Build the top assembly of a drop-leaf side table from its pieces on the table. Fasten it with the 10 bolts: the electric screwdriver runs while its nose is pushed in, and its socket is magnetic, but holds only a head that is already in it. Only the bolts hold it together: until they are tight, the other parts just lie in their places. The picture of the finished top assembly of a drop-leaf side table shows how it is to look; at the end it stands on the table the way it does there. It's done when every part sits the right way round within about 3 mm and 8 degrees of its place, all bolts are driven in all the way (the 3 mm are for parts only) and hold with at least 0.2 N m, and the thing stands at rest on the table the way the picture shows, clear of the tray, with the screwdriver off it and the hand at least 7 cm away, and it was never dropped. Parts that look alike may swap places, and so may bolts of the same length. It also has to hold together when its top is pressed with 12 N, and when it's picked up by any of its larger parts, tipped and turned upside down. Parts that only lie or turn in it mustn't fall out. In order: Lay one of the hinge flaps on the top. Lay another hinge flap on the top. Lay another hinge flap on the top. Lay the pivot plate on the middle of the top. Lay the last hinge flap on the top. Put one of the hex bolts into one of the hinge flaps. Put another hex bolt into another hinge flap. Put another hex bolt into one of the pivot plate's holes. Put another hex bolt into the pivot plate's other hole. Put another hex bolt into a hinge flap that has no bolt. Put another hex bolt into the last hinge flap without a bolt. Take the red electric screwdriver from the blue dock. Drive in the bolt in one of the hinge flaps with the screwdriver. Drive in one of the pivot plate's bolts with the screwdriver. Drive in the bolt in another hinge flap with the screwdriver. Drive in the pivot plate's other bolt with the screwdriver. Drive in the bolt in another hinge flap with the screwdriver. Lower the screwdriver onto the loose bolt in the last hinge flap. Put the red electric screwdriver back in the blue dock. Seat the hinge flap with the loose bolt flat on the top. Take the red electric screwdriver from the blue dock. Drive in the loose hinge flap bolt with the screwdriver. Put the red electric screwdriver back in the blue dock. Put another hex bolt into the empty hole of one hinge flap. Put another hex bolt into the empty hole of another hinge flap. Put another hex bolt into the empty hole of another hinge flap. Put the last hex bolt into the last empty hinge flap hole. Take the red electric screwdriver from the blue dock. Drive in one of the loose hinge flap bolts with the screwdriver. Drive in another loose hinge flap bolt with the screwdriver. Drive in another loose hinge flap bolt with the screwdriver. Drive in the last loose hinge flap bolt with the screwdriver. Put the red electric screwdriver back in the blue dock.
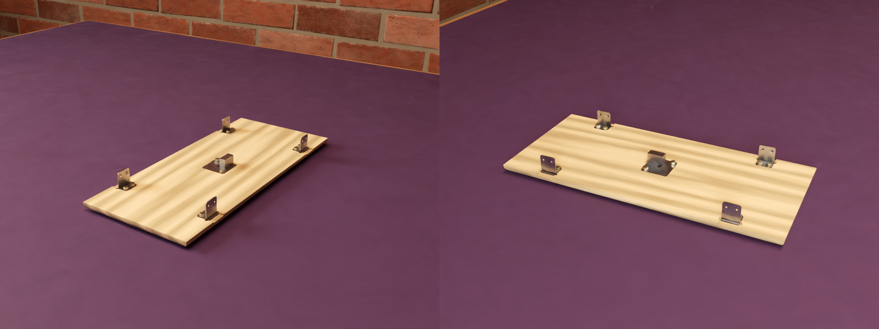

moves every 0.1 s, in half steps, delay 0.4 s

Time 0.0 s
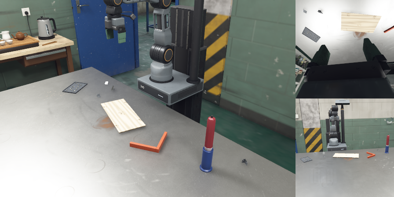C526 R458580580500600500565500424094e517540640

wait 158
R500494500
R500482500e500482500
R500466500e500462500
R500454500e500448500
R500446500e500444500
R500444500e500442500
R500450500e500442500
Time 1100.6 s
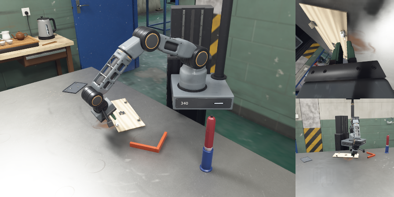C526 R455660519528585544425548455015e497566533

R505508504
R503504503
hold
hold
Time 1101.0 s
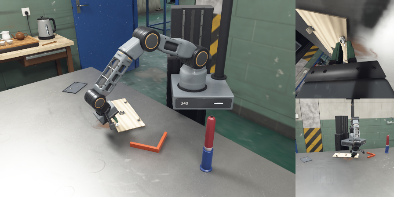C526 R457664520528586543424547455015e497566534

R498500499500500500486
hold
hold
hold
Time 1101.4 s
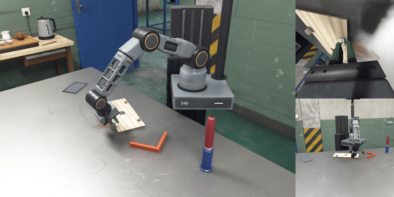C526 R458665521528586543424547455015e497566534

hold
hold
hold
hold
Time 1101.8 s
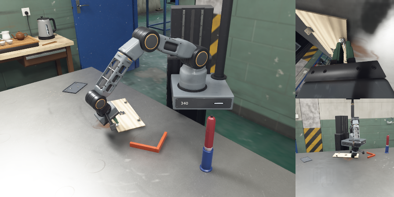C526 R457665521528586543424547455007e497567534

hold
hold
hold
hold
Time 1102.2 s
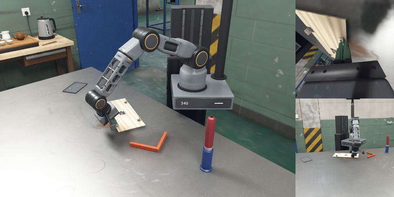C526 R457665521528586543424547455000e497567534

hold
hold
hold
hold
hold
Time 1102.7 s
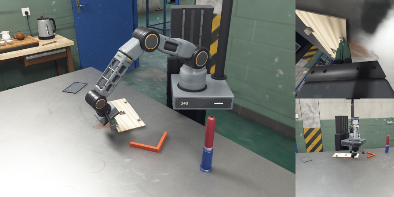C526 R457665521528586543424547455000e497567534

hold
hold
R500498500
R500494500
R500488500
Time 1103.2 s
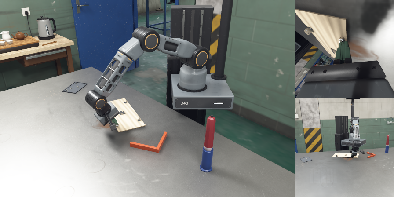C526 R457665521528586543424547455000e497567534

R500484500499502502500
R500482506491506508500
R502482510481510513500
R501484514475512518500
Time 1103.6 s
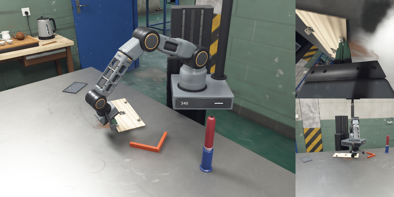C526 R457664521528586543424547455000e497566534

R501488514472514521500
R503490515471514522500
R501492517472512524500
R501492514475510521500
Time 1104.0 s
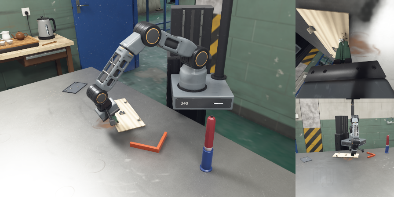C526 R458661522525590535420540455000e499560537

R503490513476510519500
R501492511483506514500
R501496508489504509500
hold
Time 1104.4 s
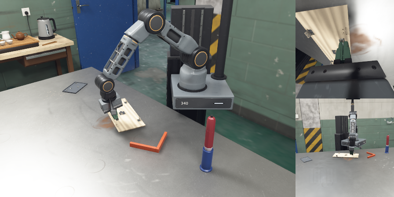C526 R458659525512598514411516457000e504549545

R502498501499500502500
R500500500
hold
R500500500
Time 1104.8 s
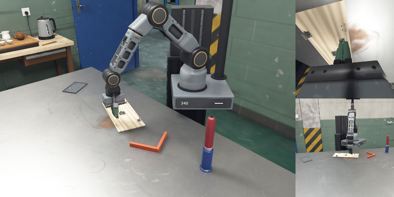C526 R458658527501600499408500461000e507543550

hold
hold
hold
hold
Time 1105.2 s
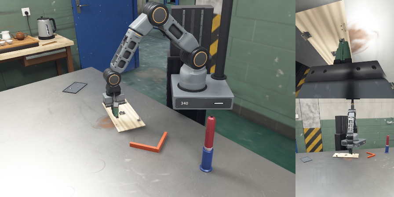C526 R458658527500600499408500461000e507543550

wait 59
R501502498
R502502494
R502504488
R501506480
R502512479
R504518480
R502520486
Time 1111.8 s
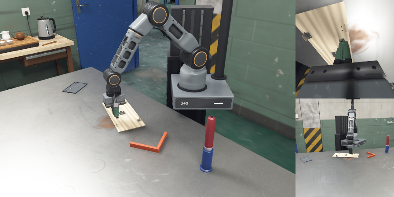C526 R459658526500600499408500461000e507543549

R499518492
R500514497
R501510498
R500504500
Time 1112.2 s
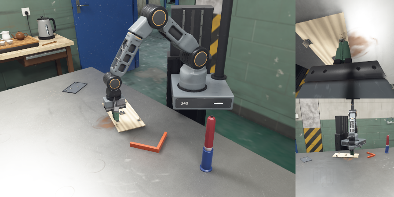C526 R459662522501600500408500461000e506546546

R500502500
hold
hold
hold
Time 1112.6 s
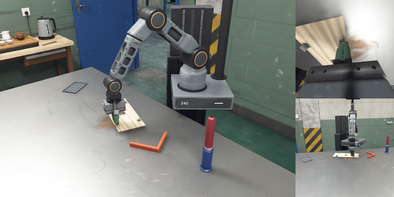C526 R459664521501600499408500460000e505547545

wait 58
R500502500
hold
hold
hold
R500502500
R501502498
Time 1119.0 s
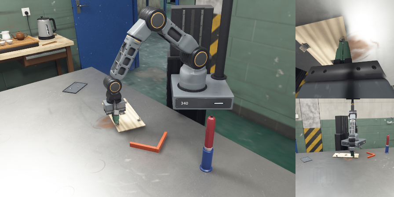C526 R459664521500600499408500461000e505547545

R501502498
hold
R500502500
hold
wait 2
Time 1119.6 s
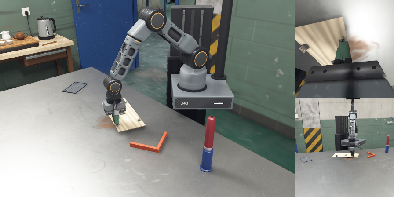C526 R459665521500600499408500461000e504548545

R502500501
hold
hold
hold
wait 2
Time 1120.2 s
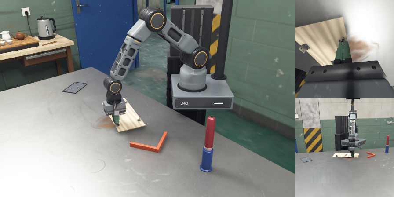C526 R459665521501600499408500461000e504548545

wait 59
R499500502500500503500
R500500500500500506500
R501498498501498508500
R501498498501498508500
R500498500501500508500
R500500500501500511500
R502500501501500511500
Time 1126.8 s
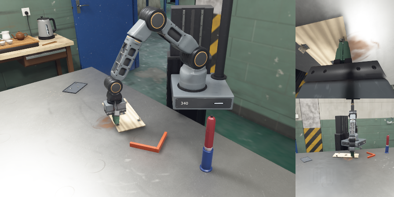C526 R459665521498600500408498460000e505547545

R502500501502500510500
R500498500502500510500
R501500498501500511500
R501500498499500510500
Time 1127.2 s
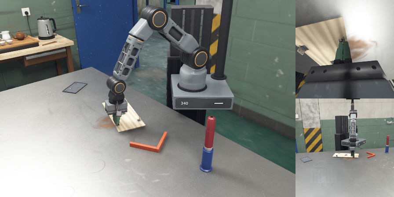C526 R459665521490600500409491460000e507546545

R500500500501500508500
R500502500500500506500
hold
R500502500
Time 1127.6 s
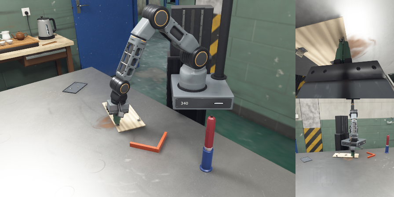C526 R460665521484599501410485460000e508545544

R499502502
R499504502502500501500
hold
hold
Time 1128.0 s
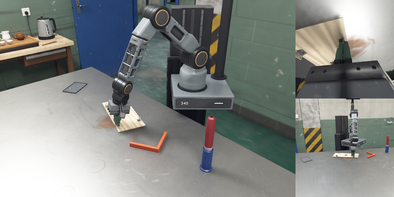C526 R460665521479598501410482460000e509544544

hold
hold
hold
hold
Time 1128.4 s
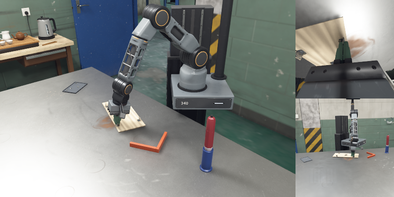C526 R460665521479598502411481459000e508545543

hold
hold
hold
hold
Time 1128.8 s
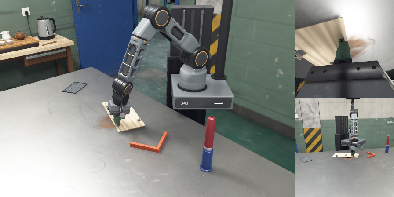C526 R460665521479598502410481460000e508545543

hold
hold
hold
hold
hold
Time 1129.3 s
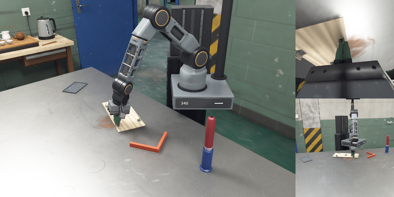C526 R460665521479598502410481460000e508545543

hold
hold
hold
hold
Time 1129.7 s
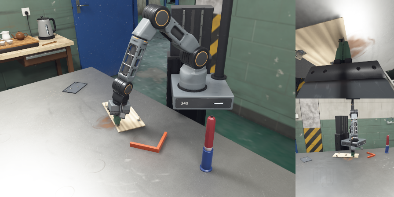C526 R460665521479598502410481460000e508545543

hold
hold
hold
hold
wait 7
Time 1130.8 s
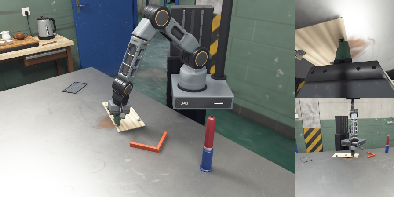C526 R460665521479598502410481460000e508545543

hold
hold
hold
hold
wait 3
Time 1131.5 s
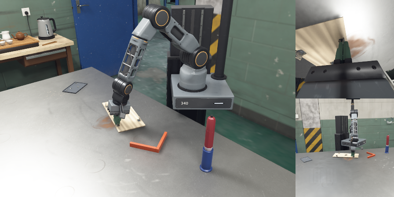C526 R460665521479598502410481460000e508545543

hold
R500502500
hold
hold
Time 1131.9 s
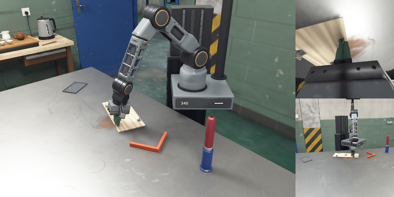C526 R460665521479598502410481460000e508545543

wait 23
R502500501
hold
R500498500
R500496500500500497500
R500496500500500494500
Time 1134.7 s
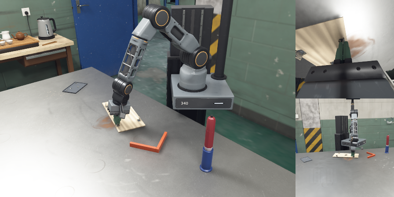C526 R460665521479598502410481460000e508545544

R498498499499500492500
R498500499499500489500
R500500500497500487500
R499498502497500487500
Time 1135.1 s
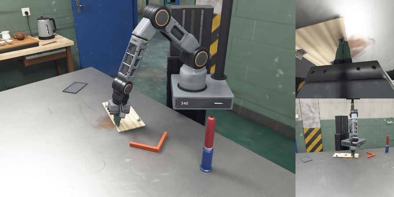C526 R460665522481598501410483460000e509544544

R499498502497500487500
R500500500497500487500
R500500500499500489500
R500498500499500489500
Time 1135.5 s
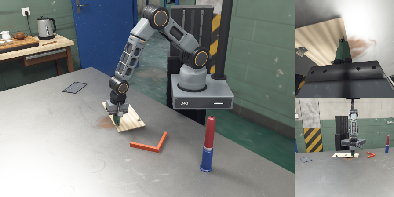C526 R459665522489599500409490460000e507545545

R500498500499500492500
hold
R500500500500502497500
hold
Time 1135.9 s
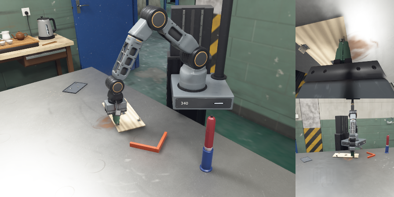C526 R459664521497600499408497460000e506546545

R499500502500500500500
R500500500
hold
hold
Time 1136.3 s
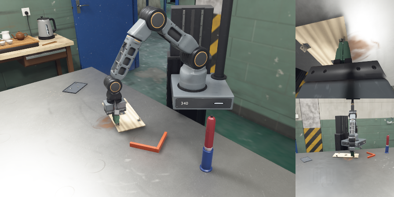C526 R459664522501600499408500461000e505547546

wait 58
R497500500
hold
hold
R502500501
hold
hold
